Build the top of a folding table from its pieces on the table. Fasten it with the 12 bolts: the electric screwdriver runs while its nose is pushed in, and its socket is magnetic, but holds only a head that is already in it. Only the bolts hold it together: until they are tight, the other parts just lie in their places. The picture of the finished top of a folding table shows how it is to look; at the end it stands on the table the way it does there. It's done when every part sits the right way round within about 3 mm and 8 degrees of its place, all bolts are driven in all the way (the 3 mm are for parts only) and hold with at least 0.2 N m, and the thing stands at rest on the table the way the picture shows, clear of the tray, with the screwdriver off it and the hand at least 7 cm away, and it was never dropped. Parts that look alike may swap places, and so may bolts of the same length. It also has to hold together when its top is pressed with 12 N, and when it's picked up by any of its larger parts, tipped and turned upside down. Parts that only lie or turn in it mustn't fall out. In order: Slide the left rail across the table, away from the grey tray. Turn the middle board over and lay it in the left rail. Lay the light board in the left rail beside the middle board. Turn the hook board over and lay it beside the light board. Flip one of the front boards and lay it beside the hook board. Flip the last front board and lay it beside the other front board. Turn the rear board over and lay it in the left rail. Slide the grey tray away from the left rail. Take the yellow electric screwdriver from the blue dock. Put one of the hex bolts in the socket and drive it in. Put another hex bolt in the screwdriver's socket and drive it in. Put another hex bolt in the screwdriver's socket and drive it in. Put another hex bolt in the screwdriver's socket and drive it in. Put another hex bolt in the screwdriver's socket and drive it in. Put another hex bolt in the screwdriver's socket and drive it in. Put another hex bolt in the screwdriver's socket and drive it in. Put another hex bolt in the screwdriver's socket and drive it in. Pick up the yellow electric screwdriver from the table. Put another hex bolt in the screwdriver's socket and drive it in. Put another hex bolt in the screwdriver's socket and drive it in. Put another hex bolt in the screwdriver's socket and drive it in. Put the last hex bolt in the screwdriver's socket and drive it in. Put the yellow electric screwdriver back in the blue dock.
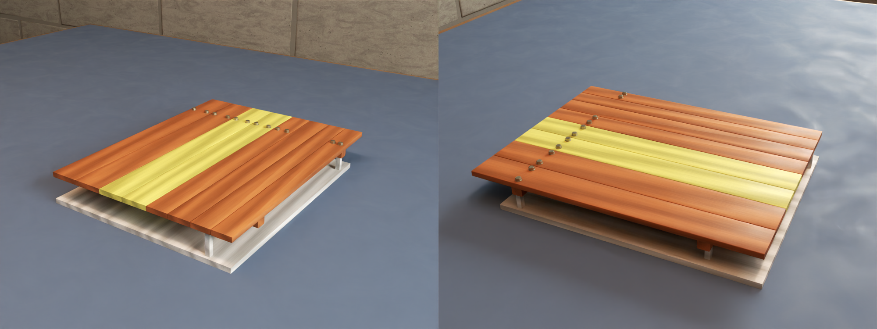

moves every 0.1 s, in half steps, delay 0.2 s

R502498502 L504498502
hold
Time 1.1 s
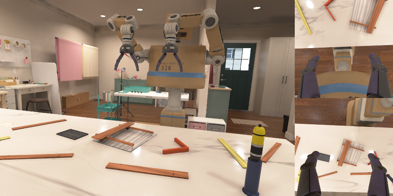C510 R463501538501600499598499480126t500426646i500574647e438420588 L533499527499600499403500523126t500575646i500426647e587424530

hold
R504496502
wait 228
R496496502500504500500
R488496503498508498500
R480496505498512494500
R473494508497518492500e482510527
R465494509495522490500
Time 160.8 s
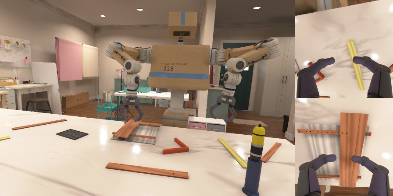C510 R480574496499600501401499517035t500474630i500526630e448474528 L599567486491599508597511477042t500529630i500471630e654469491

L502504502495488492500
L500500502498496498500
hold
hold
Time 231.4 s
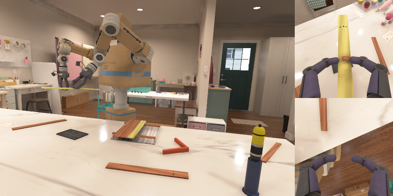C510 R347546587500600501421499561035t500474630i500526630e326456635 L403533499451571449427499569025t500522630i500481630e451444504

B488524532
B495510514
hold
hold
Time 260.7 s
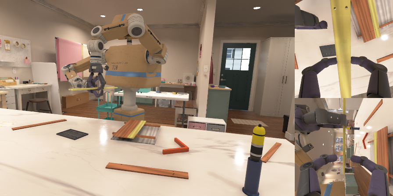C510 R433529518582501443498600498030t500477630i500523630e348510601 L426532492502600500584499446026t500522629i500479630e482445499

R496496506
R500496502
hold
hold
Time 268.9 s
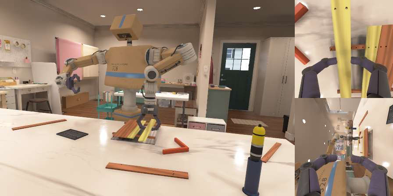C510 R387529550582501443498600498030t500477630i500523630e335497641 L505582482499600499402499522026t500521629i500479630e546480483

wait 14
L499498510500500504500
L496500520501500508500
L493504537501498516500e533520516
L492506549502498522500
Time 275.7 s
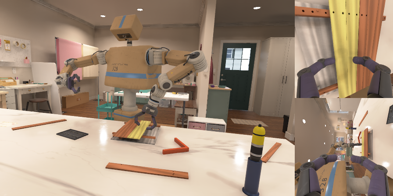C510 R387529550582501443498600498030t500477630i500523630e335497641 L496586505464593501408465519041t500529629i500472630e564488494

L493496456497500460500
L493498456495500460500
L494496468496500470500
L497496482499500480500
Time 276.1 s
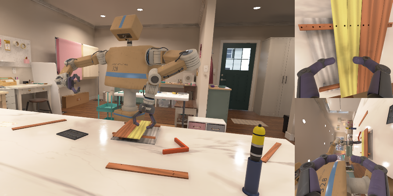C510 R387529550582501443498600498030t500477630i500523630e335497641 L496584498484599501403484520041t500529629i500472630e550487485

hold
hold
hold
hold
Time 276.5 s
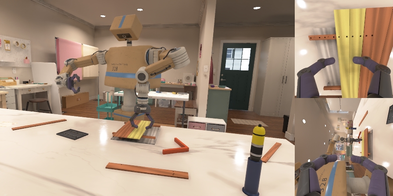C510 R387529550582501443498600498030t500477630i500523630e335497641 L495583493499600499402499520041t500529629i500472630e537486481

hold
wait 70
L500490500
L500480500t500501500i500499500
L496468506498490500500t500502500i500498500
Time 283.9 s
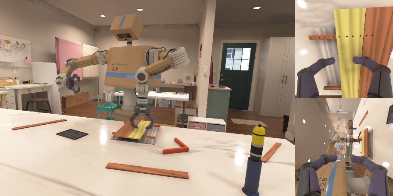C510 R387529550582501443498600498030t500477630i500523630e335497641 L495583493499600499402500520041t500529629i500472630e537486481

L489460513500478500500
L476460522500458500500
L460464529500438500500
L451474538500420498500
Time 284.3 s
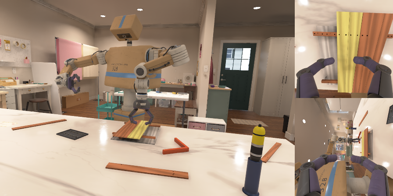C510 R387529550582501443498600498030t500477630i500523630e335497641 L493577495499600499400499508044t500531629i500470630e537483481

L443484546502404498500e413480492
Re500500498 L439490547502398500500
L439492547500398500500e414492502
L442492551500394500500e410488509
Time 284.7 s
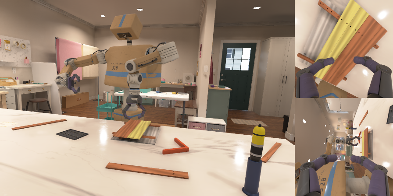C510 R387528550582500443498600498030t500477630i500523630e335496641 L480572503501600499414500449045t500531629i500470630e523480479

Re500500500 L437488549500394502500e411478515
L441494549500396500500
L439490547500394500500
L439490547500396502500e426490528
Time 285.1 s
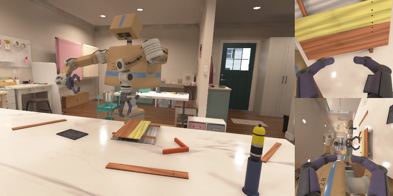C510 R387529550582501443498600498030t500477630i500523630e335496641 L466571512501600499464500407045t500531629i500470630e505477480

Re500502496 L441492549500396502500
L445492546500402502500e434496533
Re498506500 L453494542502414500500
L462492531500432502500e458486527
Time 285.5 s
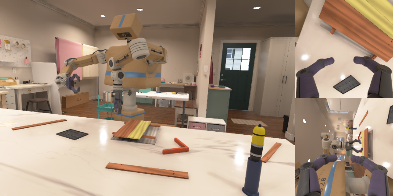C510 R387529550582501443498600498030t500477630i500523630e335496641 L451569520501600500540499408045t500531629i500470630e488476486

L478496522500452500500
L487492511500474502500
hold
L502498500500498500500
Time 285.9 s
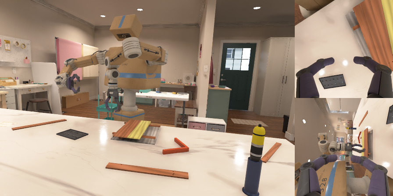C510 R387529550582501443498600498030t500477630i500523630e335497641 L442568525502600500581499442045t500531629i500470630e478475492

hold
hold
hold
B501498500
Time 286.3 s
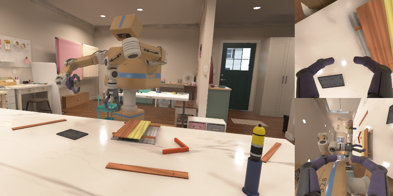C510 R387529550582501443498600498030t500477630i500523630e335497641 L442569525502600501583499444045t500531629i500470630e477475492

B503490497
B508478494
B513465491
L496498502500500500500 B517453488
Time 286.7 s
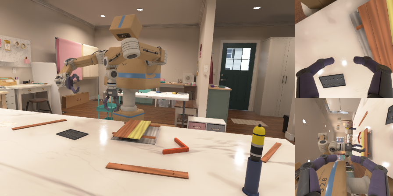C510 R385529551582501443498600498030t500477630i500523630e333497642 L439569526501600501582499443045t500531629i500470630e475475493

L496498504 B519447486
B519445485
B518449485
B516454487
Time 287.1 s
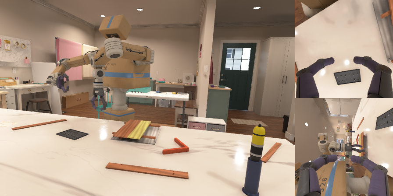C510 R361529560580501440498600498030t500477630i500523630e316497652 L415569533501600501580499440045t500531629i500470630e453475498

B513465491
B508479495
B504490497
B505488496
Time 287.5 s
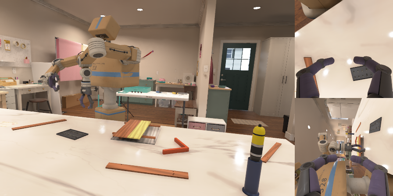C510 R342529569578500437498600498030t500477630i500523630e299497663 L395569540501600500578499437045t500531629i500470630e430475504

B510477493
B516464490
B521454487
B523448486
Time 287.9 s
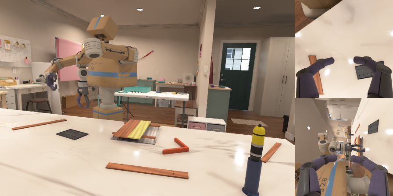C510 R338528571577501436497600499030t500477630i500523630e292497667 L391569541500600501577500436045t500531629i500470630e421475506

B524447485
B522452486
B519458488
B514468491
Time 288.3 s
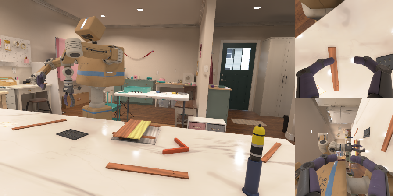C510 R312529582574500433498600498030t500477630i500523630e273497679 L363569550502600500575499433045t500531629i500470630e395475513

B508482495
hold
hold
hold
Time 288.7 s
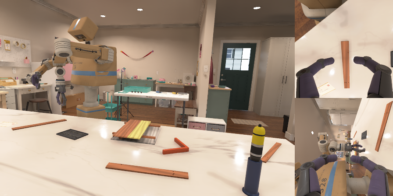C510 R297529589572501431498600498030t500477630i500523630e260497687 L347569556501600500573499431045t500531629i500470630e378475517

hold
hold
hold
hold
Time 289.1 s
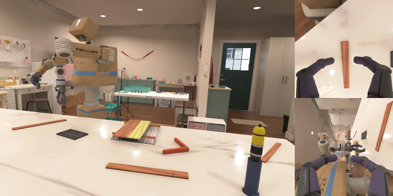C510 R297529589572501431498600499030t500477630i500523630e260497687 L348569556501600500573499431045t500531629i500470630e378475518

hold
hold
hold
hold
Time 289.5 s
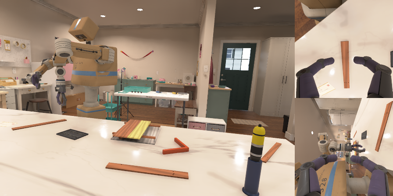C510 R297529589572501431498600499030t500477630i500523630e260497687 L348569556501600500573499431045t500531629i500470630e378475518

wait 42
L500500498
L495506490
L487516481
L473528466
L460540453
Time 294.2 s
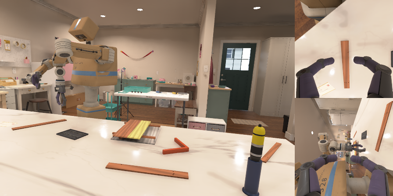C510 R297529589572501431498600499030t500477630i500523630e260497687 L347569555501600500573499431045t500531629i500470630e378476517

L449550442
L443556438
L445558438
L454554443
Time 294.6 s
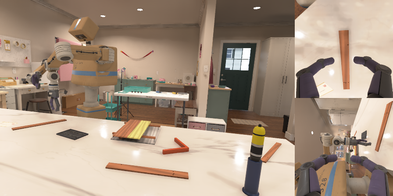C510 R297529589572501431498600499030t500477630i500523630e260497687 L339578545502600501573499431045t500531629i500470630e378481517

L465548457
L474542470
L487534485498498502500
L498524496
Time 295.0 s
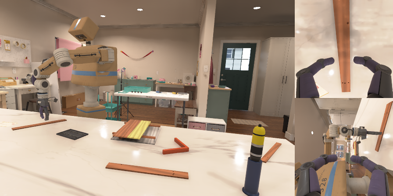C510 R297529589572501431498600499030t500477630i500523630e260497687 L329589534502600501573499431045t500531629i500470630e374490522

L502516500498500502500
L504508500
L502502500
Lt500500501i500500501
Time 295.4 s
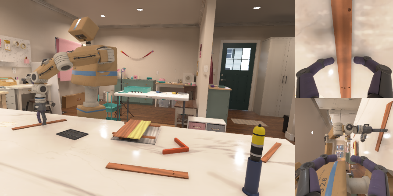C510 R297529589572501431498600499030t500477630i500523630e260497687 L326596531502600501573499432045t500531629i500470630e373495525

hold
hold
Li500499502
hold
hold
hold
Li500499502
hold
hold
hold
Li500498502
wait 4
Li500498503
Lt500494501i500504502
Lt500494500i500505500
Lt500494500i500505500
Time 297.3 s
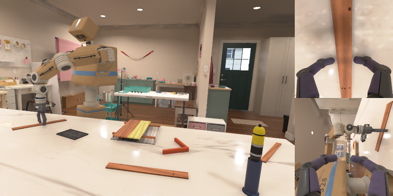C510 R297529589572501431498600499030t500477630i500523630e260497687 L326596531501600500573499432044t500531630i500470630e373495525

Li500505500
Lt500498500i500505500
Lt500498500
Lt500499499i500505499
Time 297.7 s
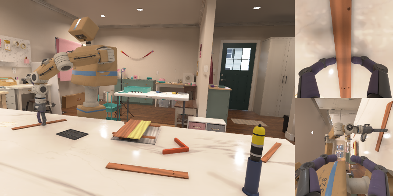C510 R297529589572501431498600499030t500477630i500523630e260497687 L326596531501600500573499432033t500525630i500475630e373495525

Lt500494497i500512495
Lt500489494i500520490
Lt500489495i500518491
Lt500487495i500520491
Li500521490
L504500500t500487494
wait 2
L504498500
L504494500
L504482500e498484498
L504466502
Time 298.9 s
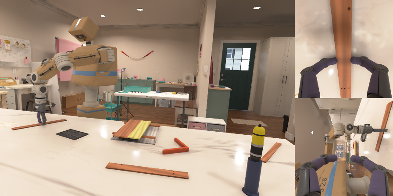C510 R297529589572501431498600499030t500477630i500523630e260497687 L326597531501600500573499432029t500524629i500477630e373495525

L504452502
L502446500
L502452500
L504466500t500486493
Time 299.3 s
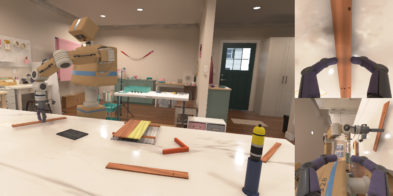C510 R297529589572501431498600499030t500477630i500523630e260497687 L326591531501600500573499432029t500524630i500478630e373490523

L504480500
L502492500
hold
Li500521489
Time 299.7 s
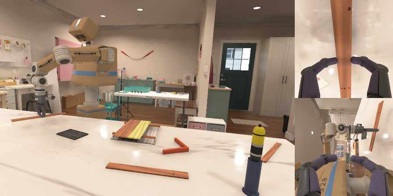C510 R297529589572501431498600499030t500477630i500523630e260497687 L326583531501600500573499432029t500524630i500478630e374485521

hold
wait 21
L504496500500502500500
L504490500500512500500
L504480502500528500500
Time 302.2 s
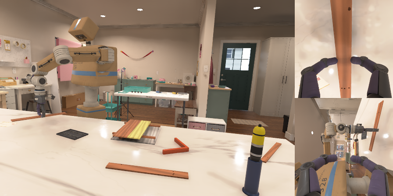C510 R297529589572501431498600499030t500477630i500523630e260497687 L326583531501600500573499432029t500524630i500478630e374485521

L506468502500550500500
L508458501500568500500e500454500
Re500502496 L510448501500586500500
R504496498 L510442499500596500500
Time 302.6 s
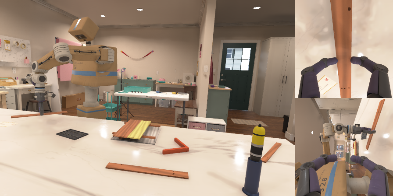C510 R297529589572501431498600499030t500477630i500523630e260497687 L326580532501600500557499418029t500524630i500478630e374481521

R505496488 L508438497502602500500
R510502473 L512442499502602498500
R513500453 L510440499500602498500
R515500435 L510440501500602500500e511452507
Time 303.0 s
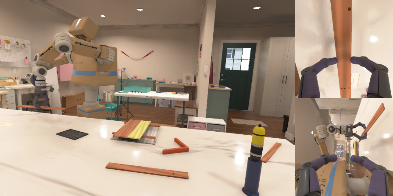C510 R298529587573501431498600498030t500477630i500523630e260497686 L329567534501600499482500402029t500524630i500478630e376468521

R520500416 L510438501500602500500
R523500406 L512440499500600500500
R525500402 L510440499500602498500
R527500402 L510440501500604500500e515460511
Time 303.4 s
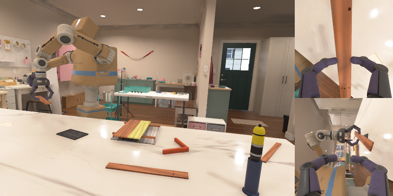C510 R301530572573500432498600498030t500477630i500523630e258501674 L332554535500600499419499441029t500524630i500478630e379456522

R533500405 L510440503500604500500
R541498411500504502500 L512442501500600500500
R552496418 L510444501500596500500e515466513
R557498428 L510452501500586500500
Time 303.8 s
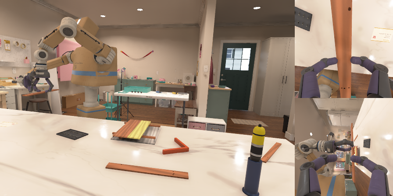C510 R307530551573500432498600498030t500477630i500523630e261506655 L336542534499600499401499513029t500524630i500478630e383445525

R554500442 L508462499500566500500
R545498459 L506474500500542498500
R530498476 L504484502500522498500
R515498489 L502492502500508500500
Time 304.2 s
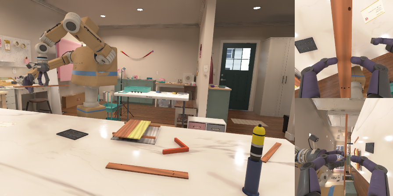C510 R318530537572501431498600498030t500477630i500523630e266509641 L339533533498600499424499564029t500524630i500478630e387438527

hold
hold
R502496502
hold
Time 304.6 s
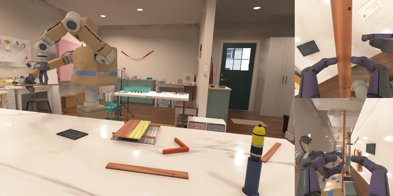C510 R321530534572501431497600498030t500477630i500523630e268510637 L339532533499600499428500569029t500524630i500478630e387436528

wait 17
R504498500
R510498495
R517496487
R526496478
R534496471
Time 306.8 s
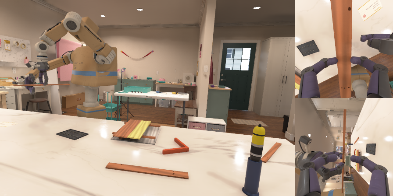C510 R322530533572501431497600498030t500477630i500523630e269510636 L339532533499600499428500569029t500524630i500478630e387436528

R536498469
R534496471
R524496478
R515496487
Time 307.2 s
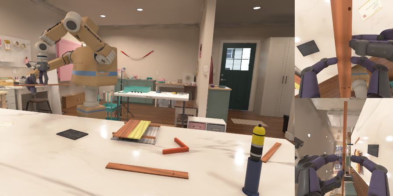C510 R328530527572501431497600498030t500477630i500523630e273511631 L339532533499600499428500569029t500524630i500478630e387436528

hold
R504498502
hold
Rt500505500i500495500
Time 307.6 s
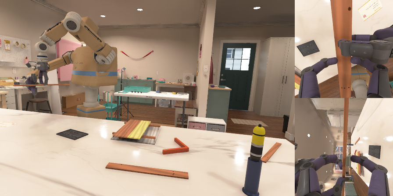C510 R331530524572501431497600498030t500477630i500523630e275511627 L339532533499600499428500569029t500524630i500478630e387436528

hold
Ri500495500
Rt500503500i500495500
Ri500495500
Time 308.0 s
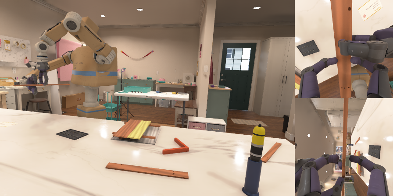C510 R331530524572501431497600498022t500481630i500520631e275511627 L339532533499600499428500569029t500524630i500478630e387436528

Rt500502500i500495500
Rt500503500i500495500
Rt500504500i500495500
Rt500504500i500495500
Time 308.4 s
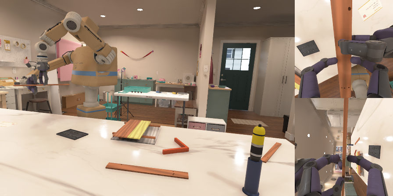C510 R331530524572501431497600498014t500483630i500514631e275511627 L339532533499600499428500569029t500524630i500478630e387436528

Rt500504500i500495500
Rt500504500i500495500
Rt500504500i500495500
Rt500501498i500497498
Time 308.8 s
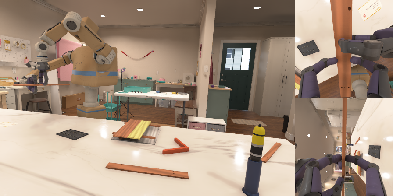C510 R331530524572501431497600498004t500488630i500509631e275511627 L339532533499600499428500569029t500524630i500478630e387436528

Rt500505495i500489492
Rt500510492i500482487
Rt500513491i500481485
Rt500513492i500480486
